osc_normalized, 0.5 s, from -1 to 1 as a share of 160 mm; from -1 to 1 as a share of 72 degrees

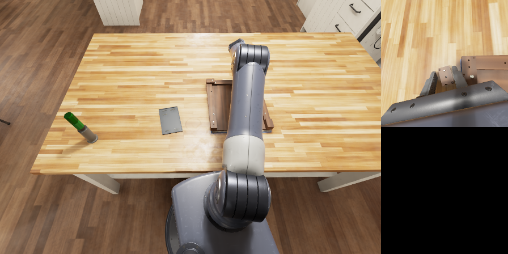R 675 -347 782, 4 -53 -85, -100 -8 0, 39. Base. Camera 8 138 1481, 50 -11 -86, -22 -98 0

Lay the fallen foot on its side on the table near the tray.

[0.000, 0.000, 0.000, 0.000, 0.001, 0.007, 0.67, 0.000, 0.000, 0.000]
